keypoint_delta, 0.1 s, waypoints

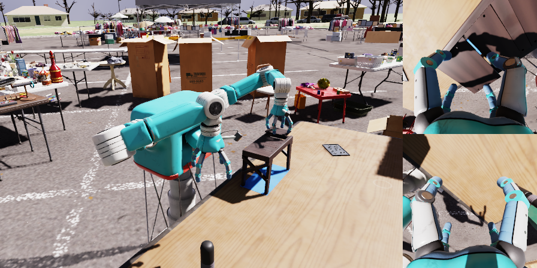R 19 443 783, 0 100 1, -59 1 -81, 120, tips 0 -67 123, 67 0 123, 0 66 123, -67 0 123. L 363 500 1267, 1 100 0, -60 0 -80, 81, tips 0 47 124, 50 0 123, 0 -47 123, -50 0 123. Base. Camera 722, -1 38 93, 100 2 0

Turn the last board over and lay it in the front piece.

R499500500505499504499501497t500501500i500500500m500500500r501500501 L497511504509499496504501489t500500500i460500490m500500500r540500490 B500500500
